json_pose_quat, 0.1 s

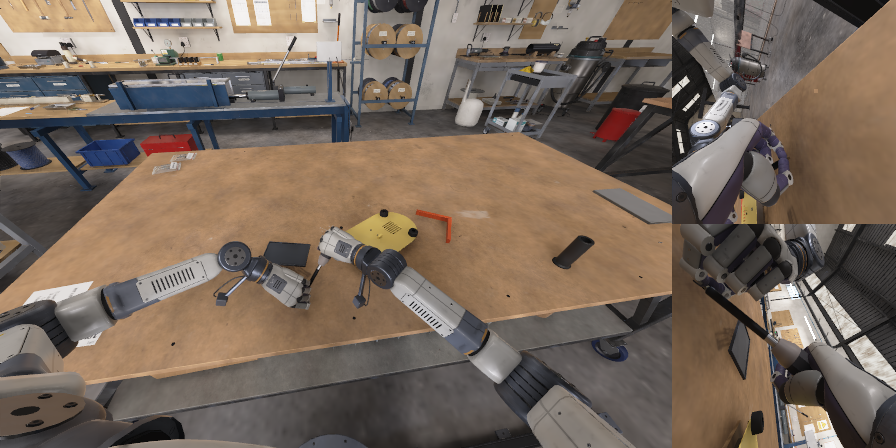R 583 140 87, 73 40 -56, -13 88 45, 0, tips 35 64 103, 20 38 68, 6 37 67, -9 33 63, -22 31 61. L 438 171 13, 46 -34 -82, 53 85 -5, 0, tips 18 -41 105, 19 -54 107, 7 -45 63, -11 -43 56, -22 -41 51. Base. Head 12 42. Camera 132 17 582, 73 15 -67, 20 -98 0
{"right": {"position": [0.583, 0.140, 0.087], "rotation": [0.401, 0.035, 0.883, 0.240], "gripper": 0.000, "thumb": [0.035, 0.064, 0.103], "index": [0.020, 0.038, 0.068], "middle": [0.006, 0.037, 0.067], "ring": [-0.009, 0.033, 0.063], "little": [-0.022, 0.031, 0.061]}, "left": {"position": [0.438, 0.171, 0.013], "rotation": [0.282, 0.255, 0.919, -0.104], "gripper": 0.000, "thumb": [0.018, -0.041, 0.105], "index": [0.019, -0.054, 0.107], "middle": [0.007, -0.045, 0.063], "ring": [-0.011, -0.043, 0.056], "little": [-0.022, -0.041, 0.051]}, "base": [0.000, 0.000, 0.000], "head": [0.206, 0.731]}

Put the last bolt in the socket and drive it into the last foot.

{"right": {"position": [0.579, 0.142, 0.083], "rotation": [0.399, 0.035, 0.885, 0.239], "thumb": [0.035, 0.066, 0.102], "index": [0.020, 0.047, 0.057], "middle": [0.005, 0.046, 0.058], "ring": [-0.010, 0.043, 0.052], "little": [-0.021, 0.039, 0.047]}, "left": {"thumb": [0.019, -0.044, 0.104], "index": [0.020, -0.050, 0.105], "ring": [-0.010, -0.043, 0.056], "little": [-0.021, -0.041, 0.051]}, "head": [0.205, 0.731]}
